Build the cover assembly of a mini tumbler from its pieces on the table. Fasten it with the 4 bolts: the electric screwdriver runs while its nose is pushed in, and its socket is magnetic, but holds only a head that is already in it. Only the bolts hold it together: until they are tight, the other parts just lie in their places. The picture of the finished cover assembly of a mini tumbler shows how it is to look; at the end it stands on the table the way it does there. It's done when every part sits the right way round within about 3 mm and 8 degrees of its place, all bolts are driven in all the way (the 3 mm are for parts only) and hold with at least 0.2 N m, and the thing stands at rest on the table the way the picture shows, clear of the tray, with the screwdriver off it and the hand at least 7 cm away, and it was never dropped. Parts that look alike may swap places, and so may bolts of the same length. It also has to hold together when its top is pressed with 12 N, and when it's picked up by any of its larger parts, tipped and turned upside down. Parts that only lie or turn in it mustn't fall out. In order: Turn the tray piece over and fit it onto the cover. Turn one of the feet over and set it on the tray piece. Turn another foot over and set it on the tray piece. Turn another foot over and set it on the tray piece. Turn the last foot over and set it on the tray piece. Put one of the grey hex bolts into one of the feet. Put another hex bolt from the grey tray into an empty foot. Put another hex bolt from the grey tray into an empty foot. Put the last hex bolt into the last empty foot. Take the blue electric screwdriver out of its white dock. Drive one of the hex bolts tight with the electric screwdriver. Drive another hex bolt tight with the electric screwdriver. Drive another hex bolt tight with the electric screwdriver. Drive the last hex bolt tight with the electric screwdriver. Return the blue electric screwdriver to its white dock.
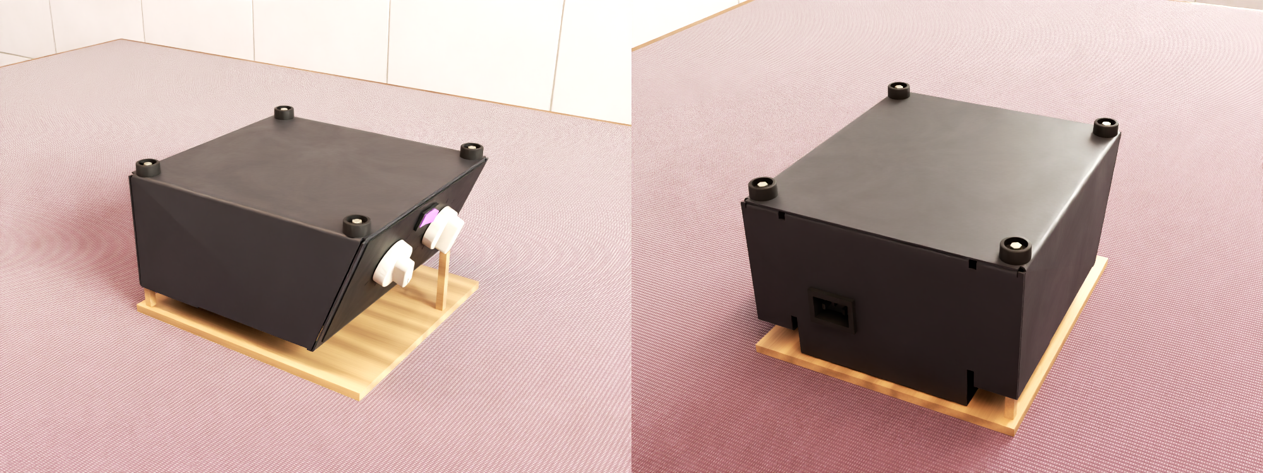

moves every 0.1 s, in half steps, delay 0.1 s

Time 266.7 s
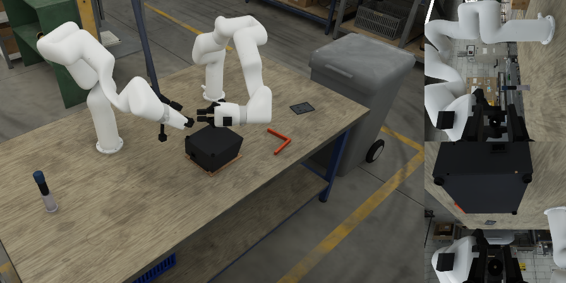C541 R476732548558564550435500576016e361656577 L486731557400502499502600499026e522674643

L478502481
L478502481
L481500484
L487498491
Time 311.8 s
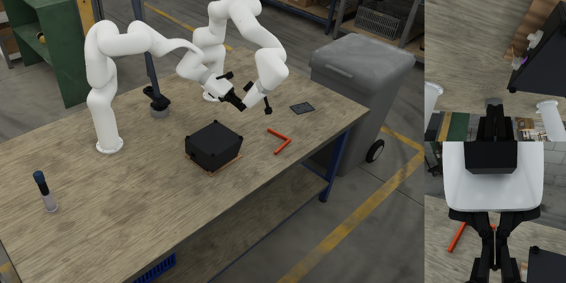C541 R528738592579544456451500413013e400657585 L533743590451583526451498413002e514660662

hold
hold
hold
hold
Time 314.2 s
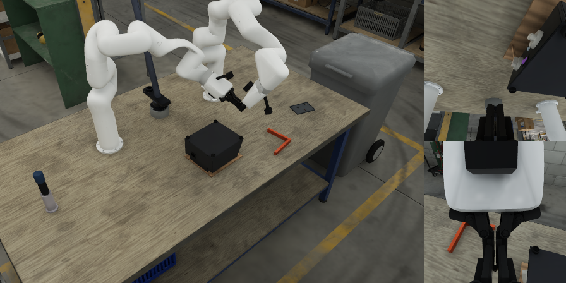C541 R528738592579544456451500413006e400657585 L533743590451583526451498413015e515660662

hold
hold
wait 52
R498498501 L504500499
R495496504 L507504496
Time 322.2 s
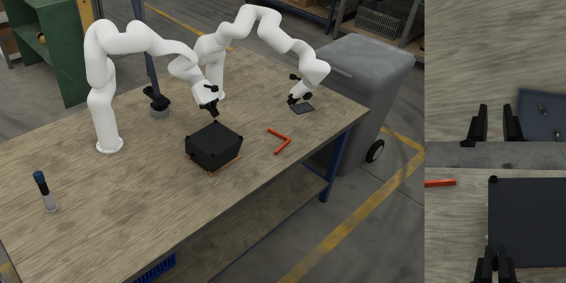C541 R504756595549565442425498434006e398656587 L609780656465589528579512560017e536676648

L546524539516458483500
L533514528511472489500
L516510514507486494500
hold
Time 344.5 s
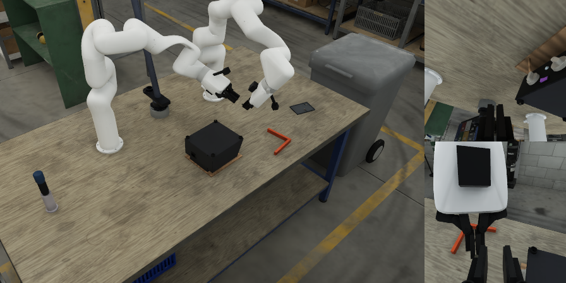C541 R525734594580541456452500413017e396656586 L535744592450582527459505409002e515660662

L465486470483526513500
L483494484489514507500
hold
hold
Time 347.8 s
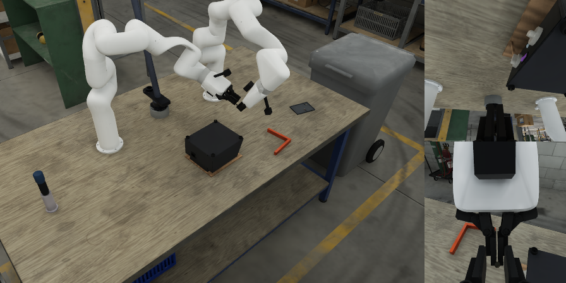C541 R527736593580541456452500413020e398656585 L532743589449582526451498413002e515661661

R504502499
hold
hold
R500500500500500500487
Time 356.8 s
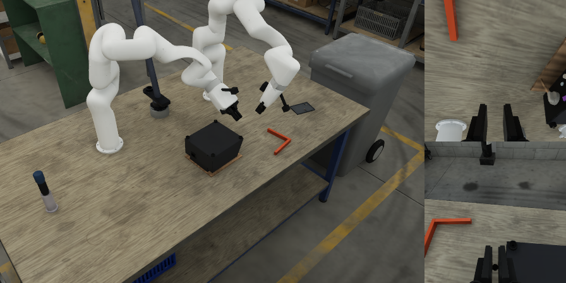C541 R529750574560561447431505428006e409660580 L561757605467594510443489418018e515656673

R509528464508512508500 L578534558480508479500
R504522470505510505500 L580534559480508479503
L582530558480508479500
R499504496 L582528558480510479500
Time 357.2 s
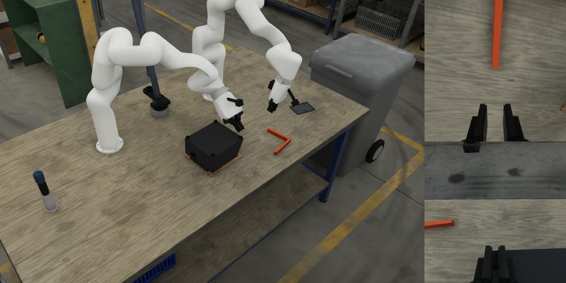C541 R531756566551566446425504434006e413662578 L577764618481598498437486424018e515655680

L582528556481508476497
L582532556481508476500
L584534556481508476500
L589536559481508476500
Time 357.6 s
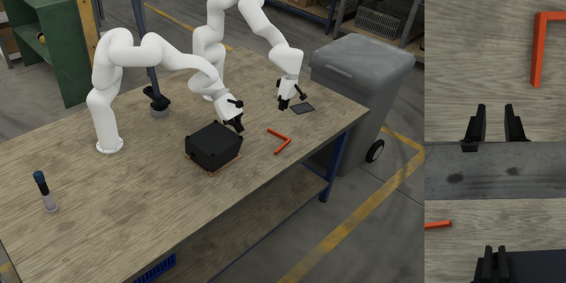C541 R530756566551566445425504434006e413662578 L593770629496599486430487430018e517655681

L584534556482508478500
L584536558483508476500
L582536558485508475500
L583536560485508475500e547520468
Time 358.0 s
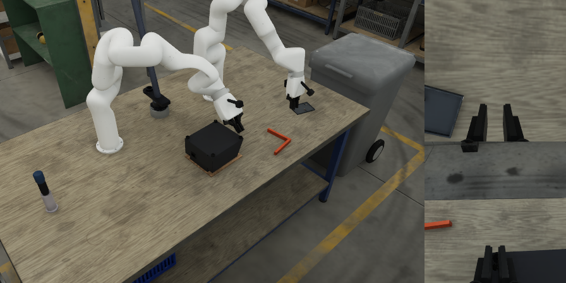C541 R530756566551566446425504434006e413662578 L612777643512596474424492436018e524658677

L575530556485506477500
L569524548488506478500
L551518534491504484500
L530512519493504489500
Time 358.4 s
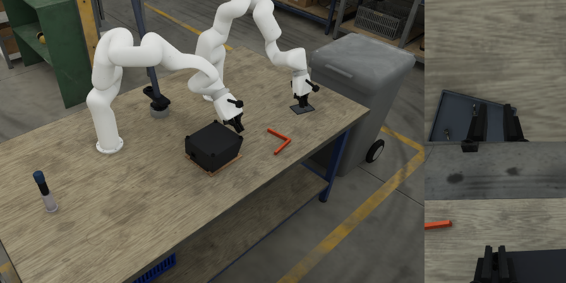C541 R530756566551566446425504434006e413662578 L624782653523591466420498440018e533662673

L515506510
L507502504499500496500
hold
hold
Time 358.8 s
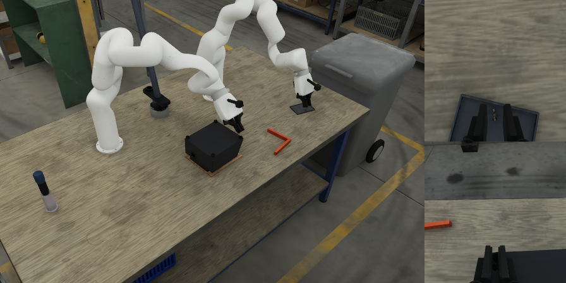C541 R530756566551566445425504434006e413662578 L627784655526589464420500441018e535662674

hold
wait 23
R502500499
R503500497
R505500495
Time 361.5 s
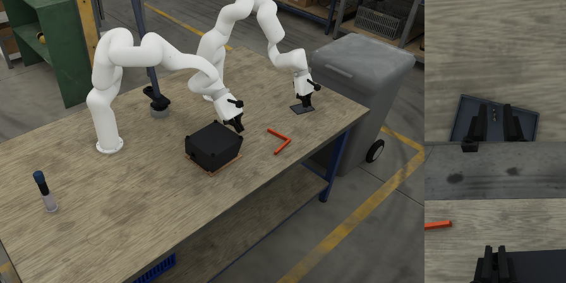C541 R531756566551566446425504434006e413662578 L627784655526589464420500441018e535662673

R506500490
R506502490
R504502491
R502504493
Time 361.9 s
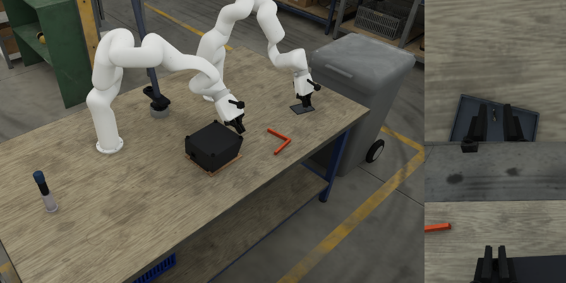C541 R532756564551566445425504434006e414663578 L627784655526589464420500441018e535662673

R503504495
R501508498
R500506500
R500506500
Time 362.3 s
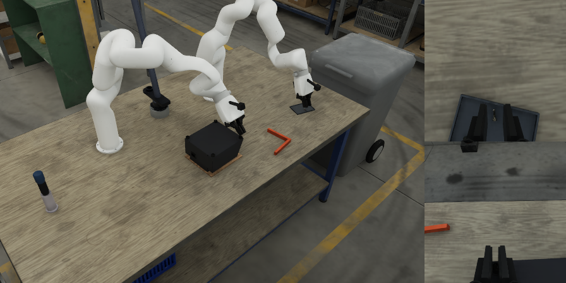C541 R532757564551566445425504434006e415663577 L627784655526589464420500441018e535662673

hold
R500504500
R500502500
R500504500
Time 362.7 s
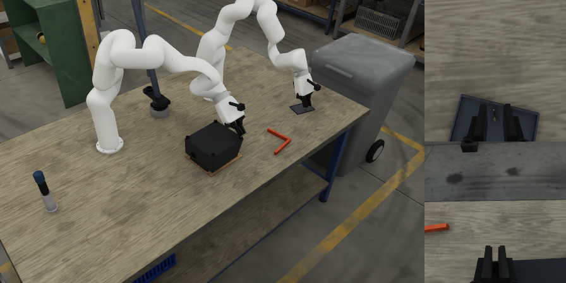C541 R532758564551566445425504434006e415663577 L627784655526589464420500441018e535662673

R500504500
R500504500
R500504500
R502504499
hold
R500500500
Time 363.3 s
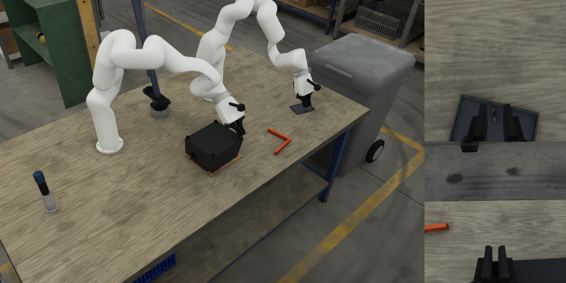C541 R532758564551566445425504434006e416664577 L627784655526589464420500441018e535662673

R498502499
hold
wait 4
R499504498
hold
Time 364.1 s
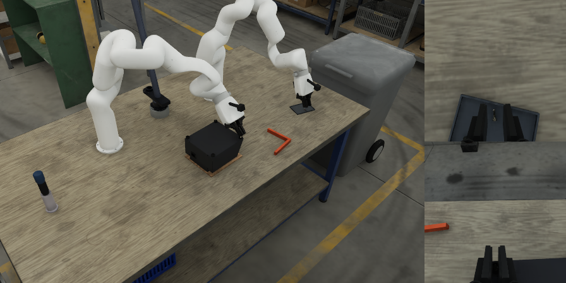C541 R532758564552566446425504434006e415663577 L627784655526589464420500441018e535662673

R498504499
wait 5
R498502501
hold
R500504500
R502504501501500502500
hold
R502502501
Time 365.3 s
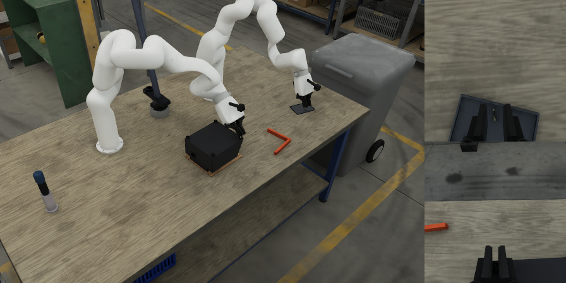C541 R532758564551567445425504434006e415664577 L627784655526589464420500441018e535662673

hold
R501502502
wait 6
R499502502
R497502503
hold
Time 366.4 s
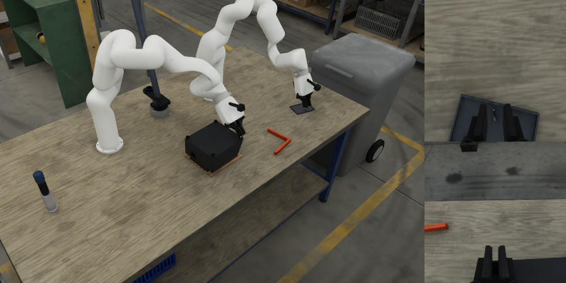C541 R532759564551567446425504434006e415663577 L627784655526589464420500441018e535662673

hold
R501496498
R501500498
R501502498
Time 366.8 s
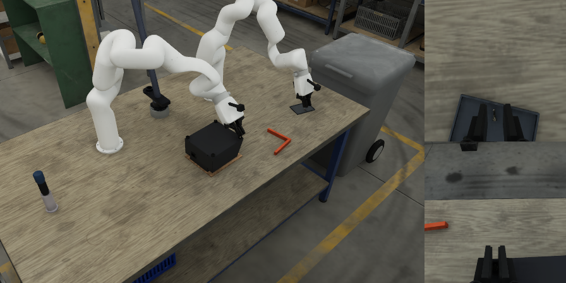C541 R532759564551567446425504434006e415663577 L627784655526589464420500441018e535662673

R504504499
hold
R502504499
R501504502
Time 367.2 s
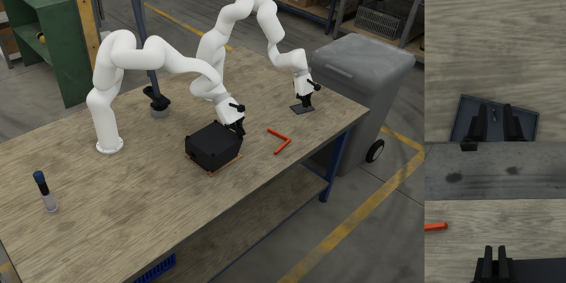C541 R532759564551566445425504434006e416664577 L627784655526589464420500441018e535662673

R501504502
R499506504
hold
R497504505
R496504501
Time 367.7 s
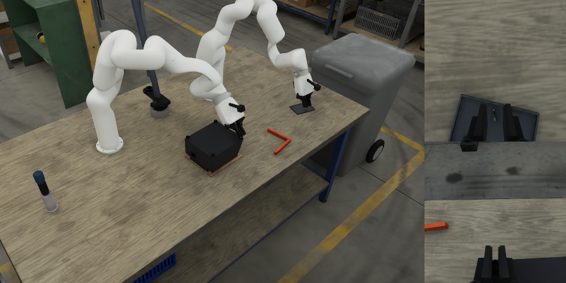C541 R532760564551566445425504434006e416664577 L627784655526589464420500441018e535662673

hold
R500502500
R502502499
hold
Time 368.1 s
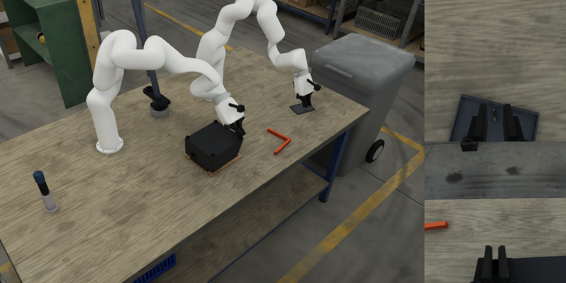C541 R532760564551567446425504434006e416664577 L627784655526589464420500441018e535662673

hold
R500504500
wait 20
L500502500500500500493
L500506500500498500500
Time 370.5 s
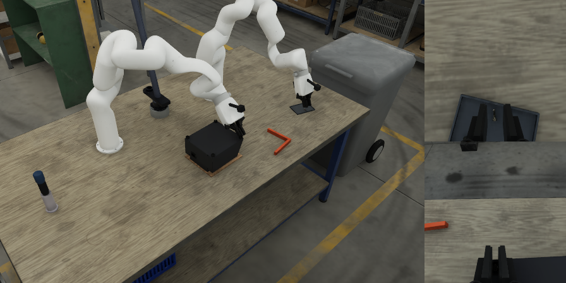C541 R532760564551567445425504434006e416664577 L627784655526589464420500441018e535662673

L500512500500496500500
L500514500500496500504
L501514502
L502510501500498500500
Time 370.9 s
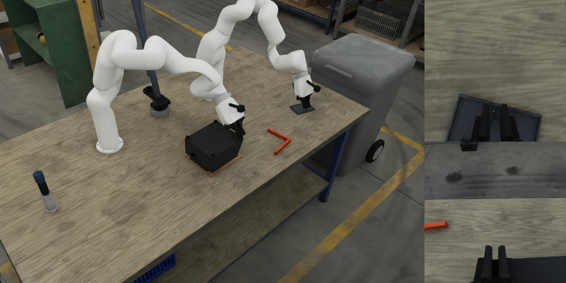C541 R532760564551567445425504434006e416664577 L627786655527589464421500439011e536663673

L500512500500498500500
L499512498500498500500
L498512499
L500508500
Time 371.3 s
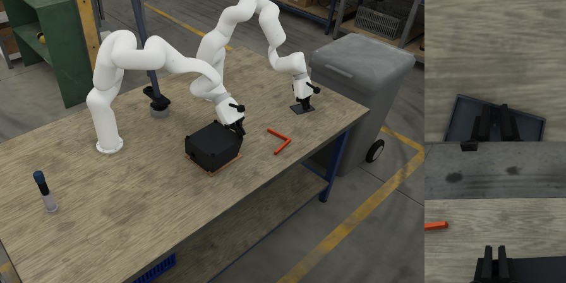C541 R532760564551567445425504434006e416664577 L627789655527589465422499438011e538665672

L500506500
hold
L502502499
L502504499
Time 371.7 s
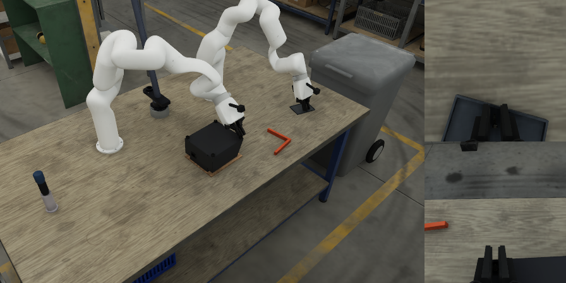C541 R532760564551567445425504434006e416664577 L627789655527589465422500438011e538665671

L500506500
R500500500 L500500500
hold
hold
hold
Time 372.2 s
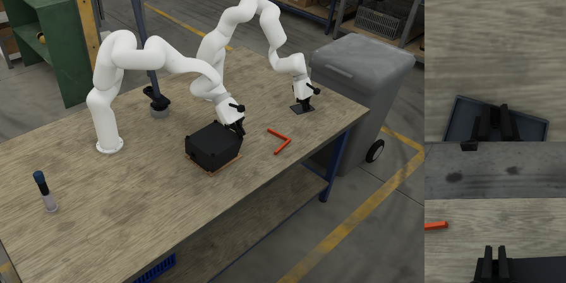C541 R532760564551567446425504434006e416664577 L627789655527590465422500438011e539665671

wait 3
R500500500500500500514 L500500500500500500495
R500500500500500500508
hold
hold
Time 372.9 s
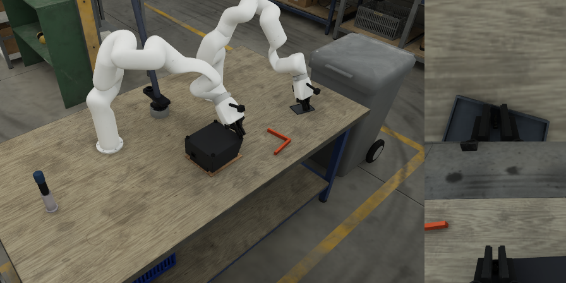C541 R532760564551567446425504434010e416664577 L627789655527590465422500438007e539665671

L500500500500500500497
hold
L498500501
L497500503
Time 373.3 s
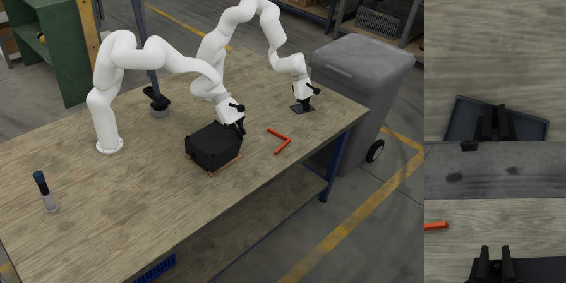C541 R532760564551567446425504434014e416664577 L627789655527589465422500438006e539665671

L495500505
L494500510
L492500510
L494500510
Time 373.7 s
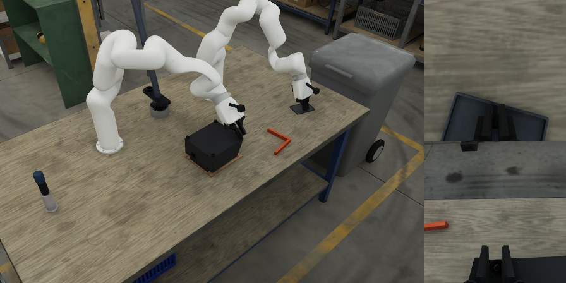C541 R532760564551567446425504434014e416664577 L626789657527590465422500438006e538664672

L497500505500500500505
L499500502
hold
hold
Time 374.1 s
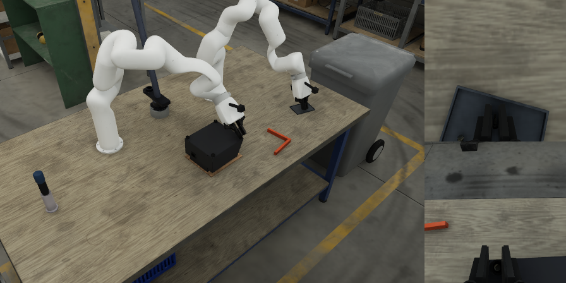C541 R532760564551567446425504434014e416664577 L626789658528589465422500438012e538664672

hold
L503500497
L505500495
L504502493
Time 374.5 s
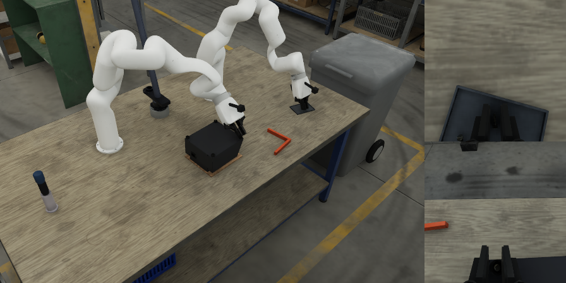C541 R532760564551567446425504434014e416664577 L626789657528590465422500438011e538664672

L502502493
hold
L501502496
hold
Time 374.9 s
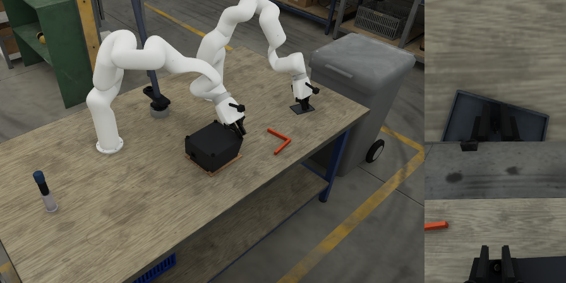C541 R532760564551567446425504434014e416664577 L626789656528590465422500438011e538665672

L499502498500500500489
hold
L500502500
hold
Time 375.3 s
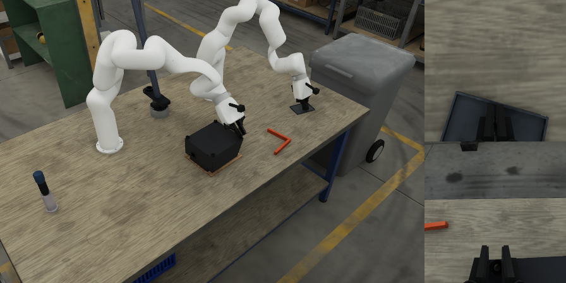C541 R532760564551567446425504434014e416664577 L626790656528590465422500438002e538665672

hold
hold
hold
hold
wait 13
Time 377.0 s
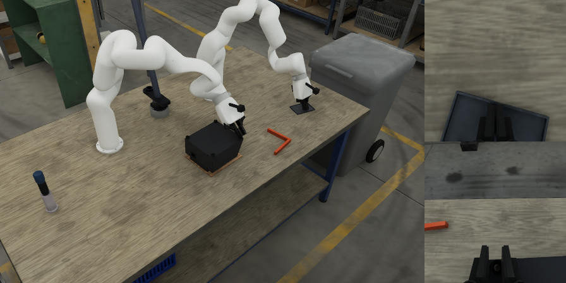C541 R532760564551567446425504434014e416664577 L627790656528590465422500438002e538665672

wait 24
R500498500 L500498500
R500494500 L500492500
R501484502498498499500 L495482495499500502500
R500472508495496497500 L487470489495502504500
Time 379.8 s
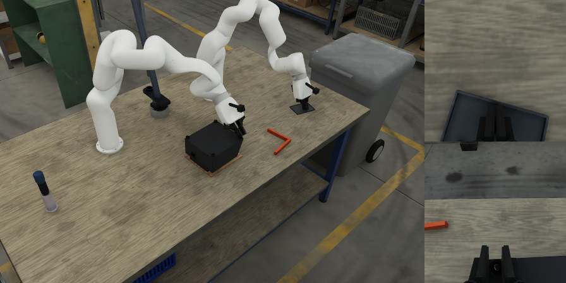C541 R532759564551567446425504434014e415664577 L626789656527590465422500438002e537664672

R500462523491492496500 L468464480491502511500
R498454540484488496500 L448462471486502518500
R497448557479482491505 L432460454484504525500
R494444570478478487500 L421460445485506529500
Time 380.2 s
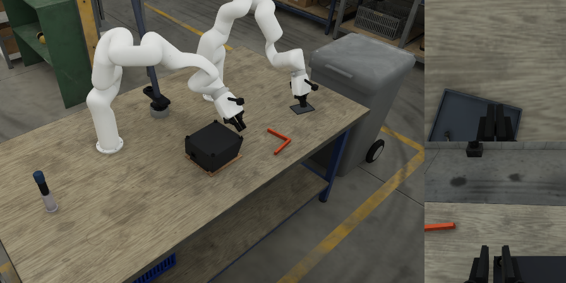C541 R532751570557560444430500429014e411661581 L619782651519589458422488439002e529659677

R490442577479476485500 L417458438486506533500
R488440576483476484497 L412458437491506536500
R484446569489476484500 L411458439495506536500
R483454559494480487500 L416458442500506537500
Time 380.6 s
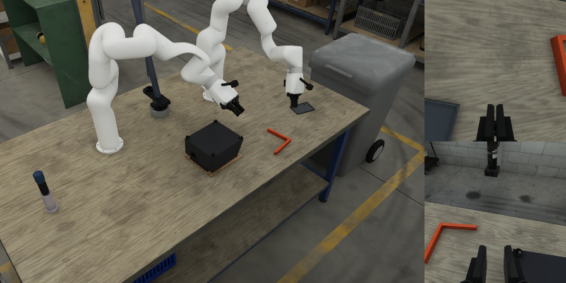C541 R529740585572546448443498418017e401657585 L602773638498587450425466443002e521656683

R485466545497484490500 L416462442506506538500
R491480534500488494500 L415460438512506536500
R494492516 L412462435518506535500
L415462438522504533500
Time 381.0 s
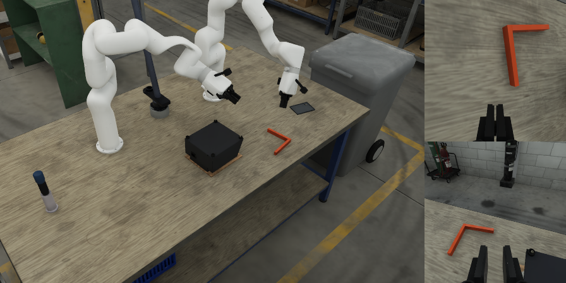C541 R526734593580541456452500413017e396656586 L585765626475586455434451444002e516655684

R501498502 L416464442525504532500
L419464445530504527500
L419464445535504523500
L417464446539502521500
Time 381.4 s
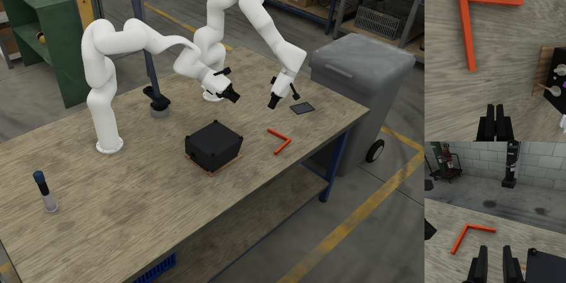C541 R526733594580541456452500413017e396656586 L566757613455585474444450434002e516655681

L417464446542500516500
L412464443542500511500
L412464445545500506500
L415468448549498503500
